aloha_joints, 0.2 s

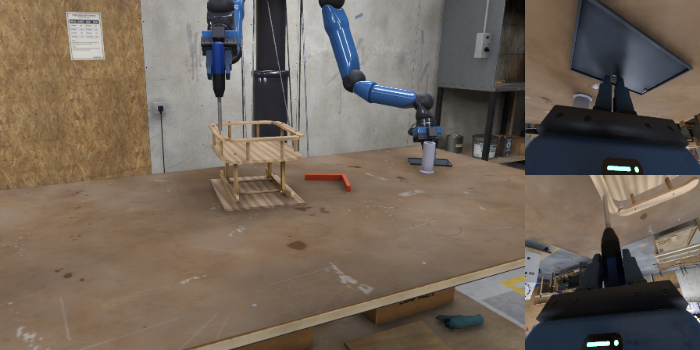R joints 13 48 70 0 -80 0, 791 -383 355, 61 -14 -78, 22 97 0, 36. L joints 32 15 69 17 -65 -43, 555 439 20, 42 -5 -91, 12 99 0, 10. Torso joints 724. Base. Camera 1982 -561 406, -94 23 -26, 24 97 0
[0.556, 0.270, 1.208, 0.300, -1.130, -0.752, 0.11, 0.231, 0.835, 1.230, 0.003, -1.390, -0.005, 0.39, 0.724, 0.000, 0.000, 0.000]

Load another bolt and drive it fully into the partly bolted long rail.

[0.558, 0.269, 1.206, 0.301, -1.127, -0.755, 0.00, 0.230, 0.834, 1.235, 0.001, -1.395, -0.004, 0.00, 0.724, 0.000, 0.000, 0.000]
